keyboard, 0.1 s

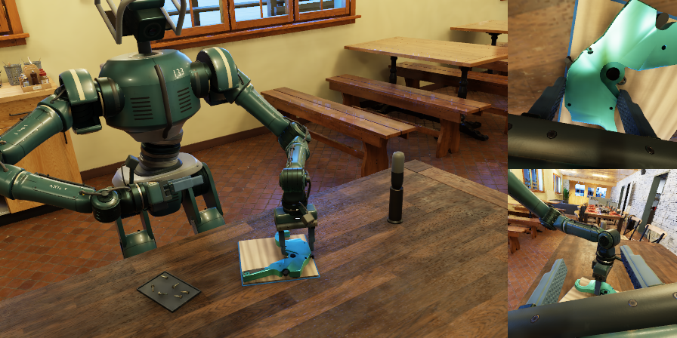R -185 453 1009, 87 0 49, 46 -34 -82, 73. L 68 710 1076, 1 100 -1, -100 1 -10, 68. Base. Camera 740, -3 39 92, 100 7 0

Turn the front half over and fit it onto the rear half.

L> z15
